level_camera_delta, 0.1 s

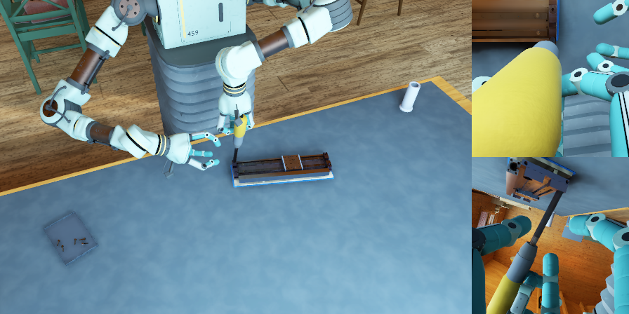R -71 891 843, 85 46 25, -19 -16 97, 44, tips 0 -30 147, 26 15 146, -26 15 146. L -3 825 870, 1 100 0, -81 1 -59, 0, tips 0 8 131, 1 -5 130, -7 1 130. Base. Camera 986, 0 73 68, 100 0 0

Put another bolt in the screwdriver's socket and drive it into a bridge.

R514504508501501499501t500500500i500500500m500500500 L500500500500500500508t500487490i485513483m521507483 B500500500
